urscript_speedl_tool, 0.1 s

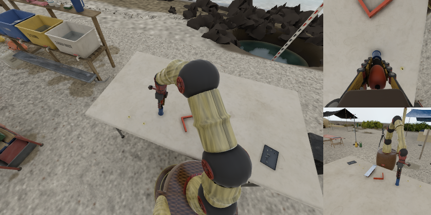R -5 804 525, -1 100 -1, -38 -2 -93, 31. Base. Camera 941, 0 85 53, 100 0 0

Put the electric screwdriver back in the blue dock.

speedl(in_tool([0.002, -0.001, 0.014, 0.00, 0.00, 0.00]), a=5)
rq_move(225)
set_base([0.000, 0.000, 0.00])
